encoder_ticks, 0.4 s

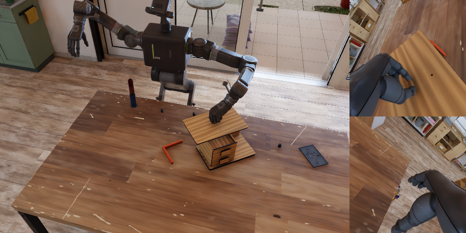R joints 16 118 21 106 113 -78 25, 367 -386 1248, 0 0 -100, 100 0 0, 96, tips 15 -12 123, 21 106 124, 4 106 125, -13 107 122, -28 104 102. L joints 83 74 -71 83 112 -71 -46, 488 414 997, 1 0 -100, -61 79 -1, 4, tips 16 -34 124, 16 -61 125, 6 -45 63, -10 -43 56, -22 -42 51. Torso joints 281. Base. Camera 1600 498 2065, -70 -20 -69, -26 96 -1
2226,3385,2291,3257,3332,1159,2331,96,15,-12,123,21,106,124,4,106,125,-13,107,122,-28,104,102,2993,2885,1235,2994,3324,1239,1524,4,16,-34,124,16,-61,125,6,-45,63,-10,-43,56,-22,-42,51,281,0,0,2048

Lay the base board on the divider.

2226,3385,2291,3257,3332,1159,2331,96,15,-12,123,21,106,124,4,106,125,-13,107,122,-28,104,102,2958,2887,1255,2842,3364,1185,1362,0,18,-51,118,18,-44,119,6,-45,63,-10,-44,56,-22,-42,50,280,0,0,2048
